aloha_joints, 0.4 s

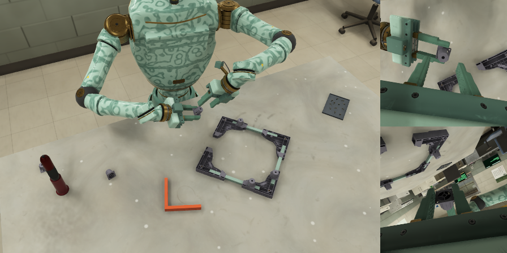R joints 66 37 -57 102 132 -65 -20, 490 -4 166, -11 92 -36, -96 -1 28, 32. L joints 106 30 -84 89 149 -93 91, 507 35 225, -24 -52 -82, -15 86 -50, 50. Torso joints 223. Base. Camera 1338 -238 1086, -64 16 -75, 24 97 0
[1.856, 0.528, -1.469, 1.560, 2.601, -1.618, 1.582, 0.45, 1.147, 0.639, -0.992, 1.774, 2.300, -1.127, -0.357, 0.29, 0.223, 0.000, 0.000, 0.000]

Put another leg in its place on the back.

[1.819, 0.511, -1.478, 1.582, 2.538, -1.561, 1.584, 0.45, 1.147, 0.639, -0.992, 1.775, 2.300, -1.127, -0.357, 0.00, 0.223, 0.000, 0.000, 0.000]
